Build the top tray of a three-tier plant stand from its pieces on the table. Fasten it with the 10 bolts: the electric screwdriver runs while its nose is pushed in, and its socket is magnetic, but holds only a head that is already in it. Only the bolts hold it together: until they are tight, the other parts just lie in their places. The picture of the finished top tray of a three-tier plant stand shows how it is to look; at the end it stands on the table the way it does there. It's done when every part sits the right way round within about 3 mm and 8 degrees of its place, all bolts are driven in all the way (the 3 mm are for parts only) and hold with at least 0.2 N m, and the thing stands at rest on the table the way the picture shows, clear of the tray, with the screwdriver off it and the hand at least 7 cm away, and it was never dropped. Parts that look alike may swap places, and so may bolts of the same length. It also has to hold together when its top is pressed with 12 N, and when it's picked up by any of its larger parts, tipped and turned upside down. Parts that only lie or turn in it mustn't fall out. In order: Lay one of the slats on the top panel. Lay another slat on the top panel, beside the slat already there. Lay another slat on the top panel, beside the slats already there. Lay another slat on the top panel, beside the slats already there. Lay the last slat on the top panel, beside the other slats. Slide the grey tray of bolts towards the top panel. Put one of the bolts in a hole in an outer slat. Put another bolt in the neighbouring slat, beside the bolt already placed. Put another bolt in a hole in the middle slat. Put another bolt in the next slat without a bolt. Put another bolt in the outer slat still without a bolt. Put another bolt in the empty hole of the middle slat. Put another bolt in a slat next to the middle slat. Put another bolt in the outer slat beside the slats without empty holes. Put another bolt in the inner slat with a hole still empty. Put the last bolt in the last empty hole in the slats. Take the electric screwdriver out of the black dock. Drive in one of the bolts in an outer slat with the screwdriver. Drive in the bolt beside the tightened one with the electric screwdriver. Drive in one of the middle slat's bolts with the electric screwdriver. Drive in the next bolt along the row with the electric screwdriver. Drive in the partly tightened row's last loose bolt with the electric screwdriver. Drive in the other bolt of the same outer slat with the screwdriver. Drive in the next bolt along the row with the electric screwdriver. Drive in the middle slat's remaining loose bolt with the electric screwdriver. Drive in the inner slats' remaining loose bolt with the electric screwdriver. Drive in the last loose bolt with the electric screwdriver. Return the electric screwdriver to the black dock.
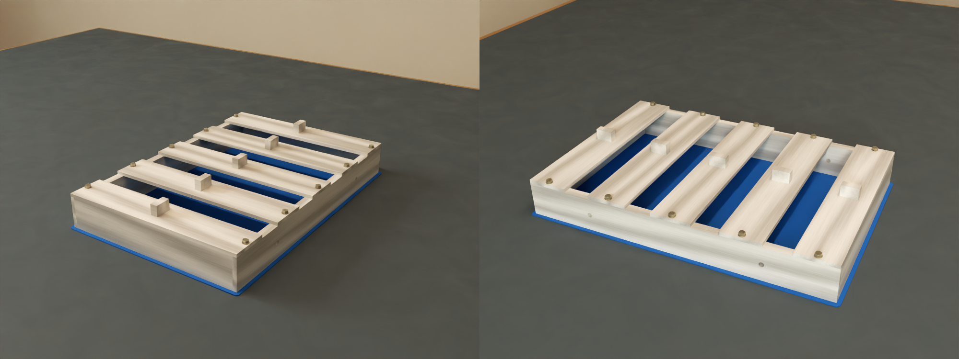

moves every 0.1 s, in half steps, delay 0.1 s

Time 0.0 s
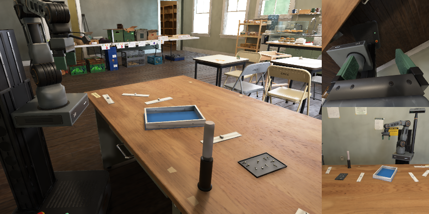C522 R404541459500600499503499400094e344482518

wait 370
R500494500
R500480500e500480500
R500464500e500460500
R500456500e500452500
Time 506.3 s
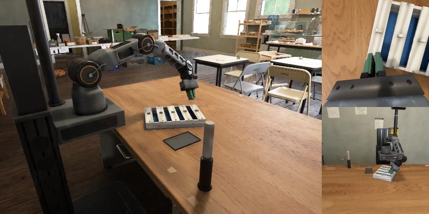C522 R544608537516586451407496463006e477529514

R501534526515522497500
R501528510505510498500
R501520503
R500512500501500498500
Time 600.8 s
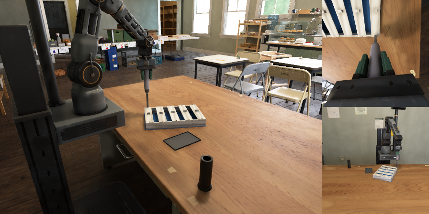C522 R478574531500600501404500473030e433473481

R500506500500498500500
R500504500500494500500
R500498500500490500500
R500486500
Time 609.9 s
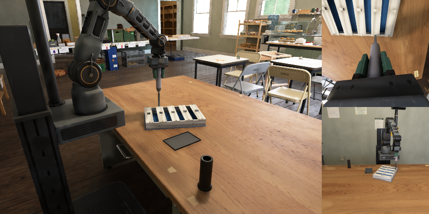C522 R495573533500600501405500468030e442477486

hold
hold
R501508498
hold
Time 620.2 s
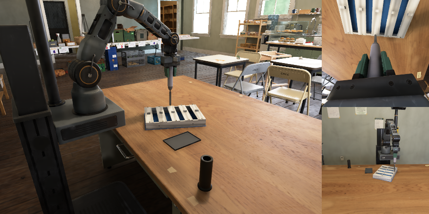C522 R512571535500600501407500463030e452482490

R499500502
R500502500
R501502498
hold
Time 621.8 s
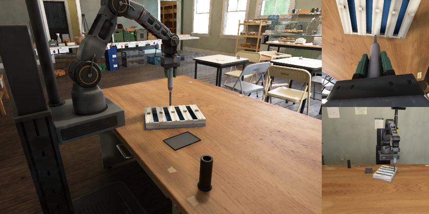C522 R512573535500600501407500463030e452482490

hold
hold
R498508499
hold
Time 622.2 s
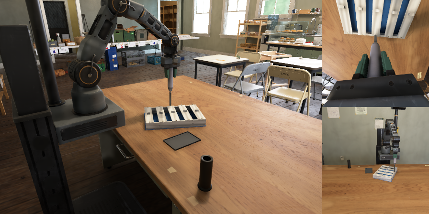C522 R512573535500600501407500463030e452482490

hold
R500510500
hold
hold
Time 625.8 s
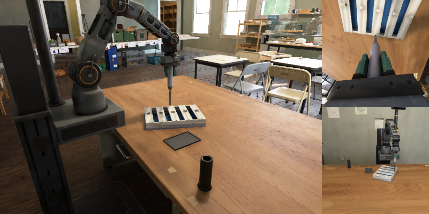C522 R512571535500600501409500458030e452482490

hold
hold
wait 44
R502496501
R518492501
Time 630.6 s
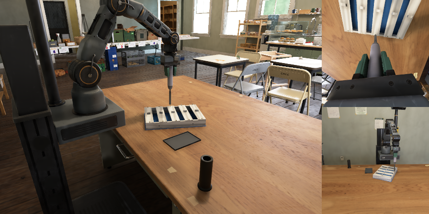C522 R512570535500600501409500458030e452482490

R536490502
R552492506
R560498508
R553502507
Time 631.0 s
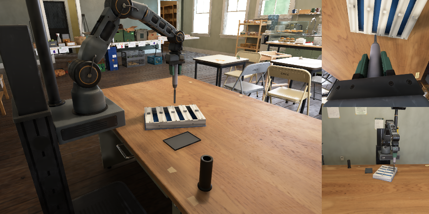C522 R520569536499600501409500458030e456484491

R541506505
R524506502
R511506501
R504502500
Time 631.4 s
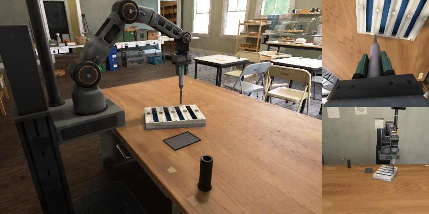C522 R528571537500600501409500458030e462489494

R500502500
hold
R500500500
R501500498
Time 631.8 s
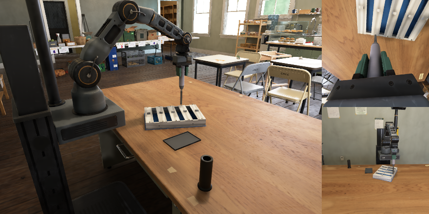C522 R528571537500600501409500458030e462490494

R501502498
R501500498
R503500499
hold
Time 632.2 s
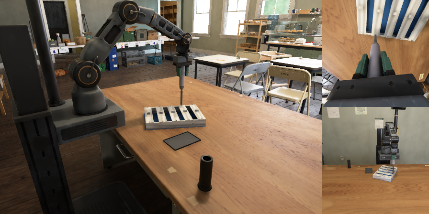C522 R529572537499600501409500458030e463490494

R503498499
hold
hold
R500502500
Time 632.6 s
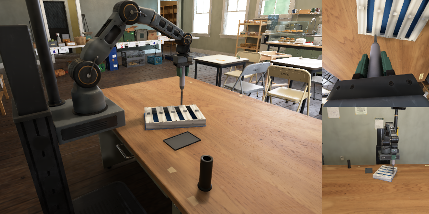C522 R529572537499600501409500458030e463491494

R499506502
R499506502
R499510502
R498510499
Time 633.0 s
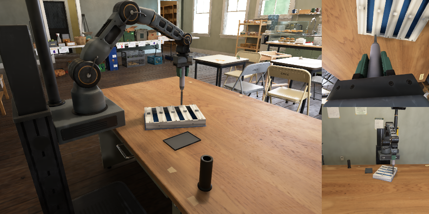C522 R529572537500600501409500458030e463491494

R498510499
hold
hold
hold
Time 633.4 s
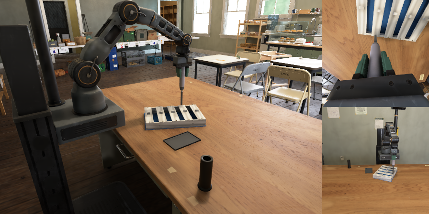C522 R529573537500600501409500458030e463491494

hold
R500510500
hold
hold
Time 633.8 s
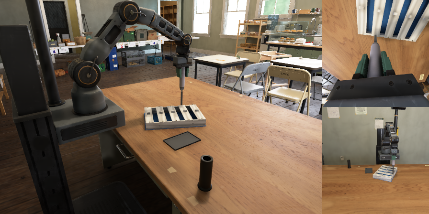C522 R529573537500600501409500458030e463491494

hold
hold
hold
hold
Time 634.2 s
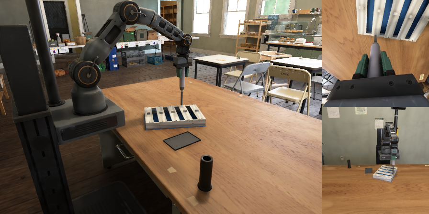C522 R529573537500600501409500458030e463491494

R500508500
hold
R500510500
hold
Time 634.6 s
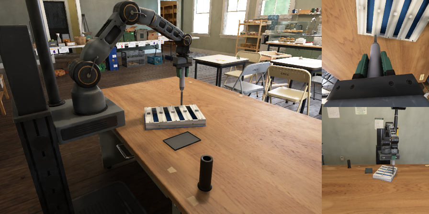C522 R529573537500600501409500458030e463491494

hold
hold
hold
hold
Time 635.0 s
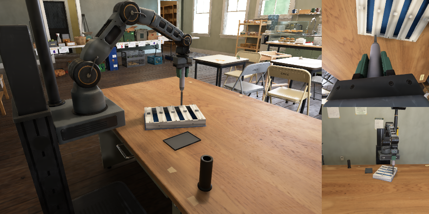C522 R529573537500600501409500458030e463491494

R499508497
hold
R500508500
hold
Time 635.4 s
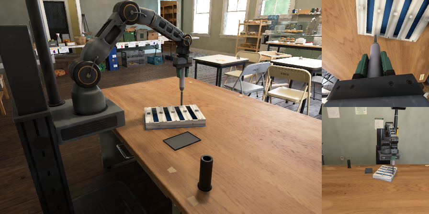C522 R529573536500600502409501458030e463491494

hold
R498508499
hold
hold
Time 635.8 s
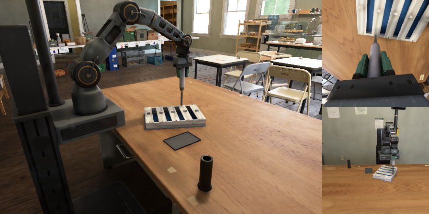C522 R529574537500600501409500458030e463491494

R501510498
R500510500
hold
hold
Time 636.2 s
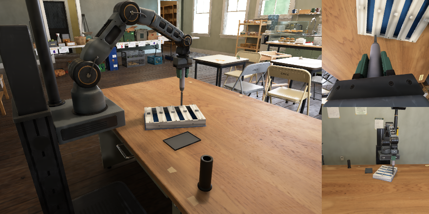C522 R529574537500600501410500457030e464491494

hold
hold
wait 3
R498508499500498500500
R498506499500492500500
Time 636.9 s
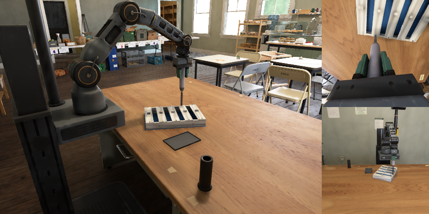C522 R529574537500600501409500458030e464491494

R500498500500490500500
R500484500
R500478500500498500500
R500478500
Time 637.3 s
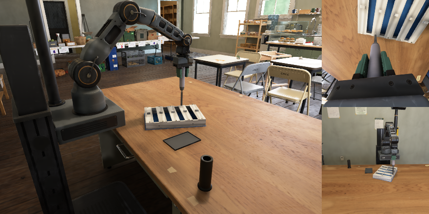C522 R529572537500600501411500454030e463490494

hold
hold
hold
hold
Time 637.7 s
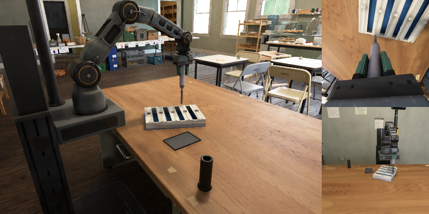C522 R529570537500600501412500453030e463490494

hold
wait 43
R504498500
R518494501
R536492502
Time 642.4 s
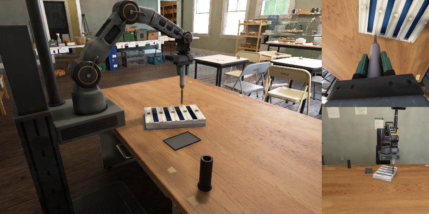C522 R530570537500600501412500453030e464491494

R554494503
R560498504
R555502504
R542506503
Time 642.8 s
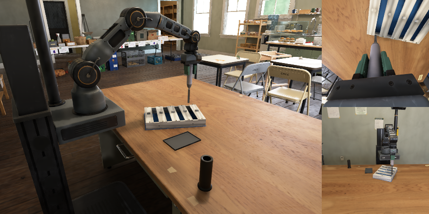C522 R541570537499600501412500453030e470497495

R524506502
R510506503
hold
R500502500
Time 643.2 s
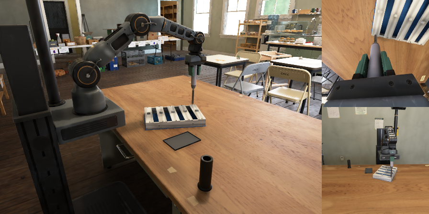C522 R545571538500600501412500453030e474503497

hold
hold
R500500500
hold
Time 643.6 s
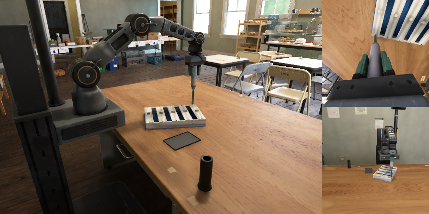C522 R546572538500600501412500453030e474503497

R499500502
R497498501
R496498502
hold
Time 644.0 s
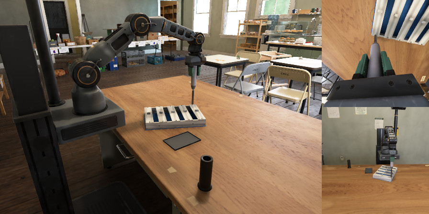C522 R545572538500600501412501453030e474503497

hold
hold
R501502498
R503504499
R503506499
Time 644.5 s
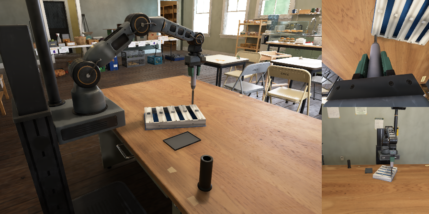C522 R545572538500600501412501453030e474503497

R500508500
R500510500
R500510500
hold
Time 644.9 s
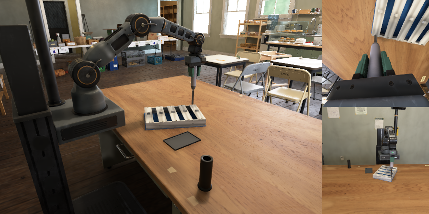C522 R546573538500600501412500453030e474503497

hold
hold
R500508500
hold
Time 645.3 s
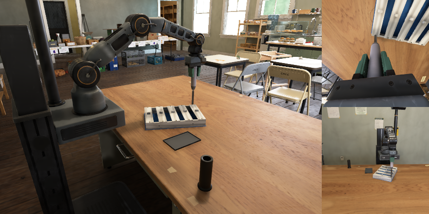C522 R546573538500600501412500453030e474503497

hold
hold
R501508498
hold
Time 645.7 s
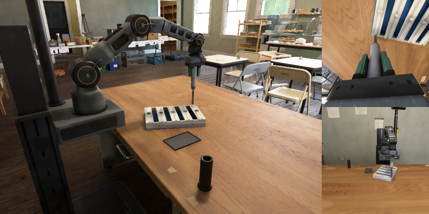C522 R546573538500600501412500453030e474503497

R501510498
hold
hold
hold
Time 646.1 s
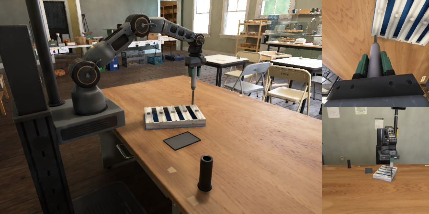C522 R546573538500600502412501453030e474503497

hold
hold
R498508499
R500508500
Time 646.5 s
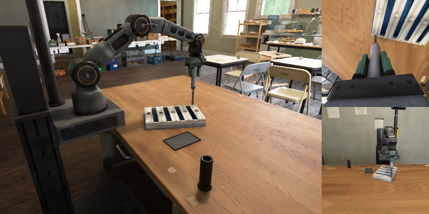C522 R546573538500600502412501453030e474503497

R500508500
hold
hold
hold
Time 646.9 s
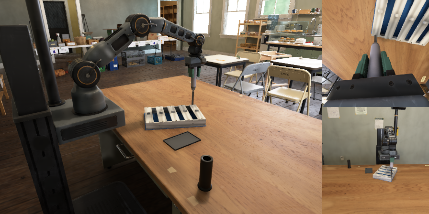C522 R546573538500600502412501453030e474503497

R500508500
hold
hold
R500508500
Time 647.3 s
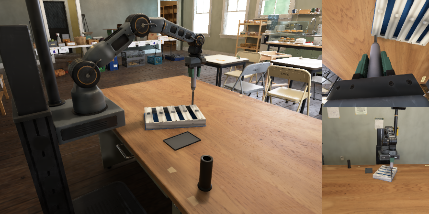C522 R546574538500600502412501453030e474503497

hold
R500510500
hold
R500510500
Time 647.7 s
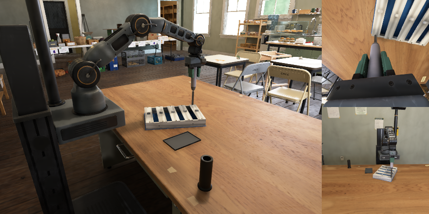C522 R546574538500600501412501453030e474504497

hold
hold
hold
hold
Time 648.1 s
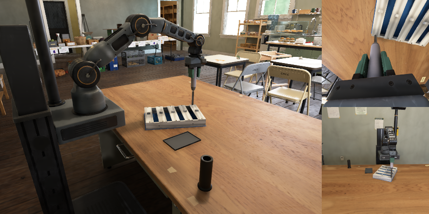C522 R546574538500600501412501453030e475504497

hold
hold
hold
hold
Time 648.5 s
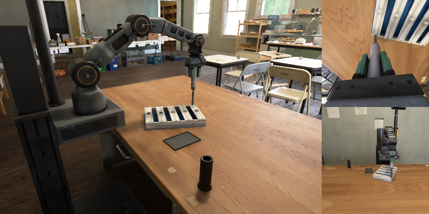C522 R546574538500600501412501453030e475504497

R498506499500494500500
R498500499500490500500
R498488499499492502500
R500478500
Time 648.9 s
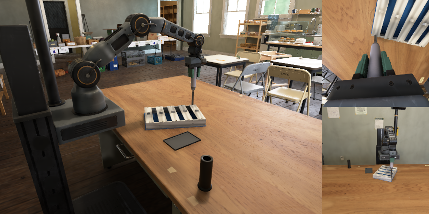C522 R545573538500600502413501450030e474503497

R498478499
hold
R500498500
hold
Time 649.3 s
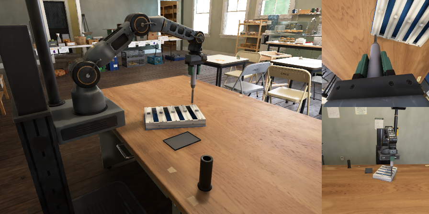C522 R545571538499600501414500449030e474503497

hold
R500498500501500498500
hold
hold
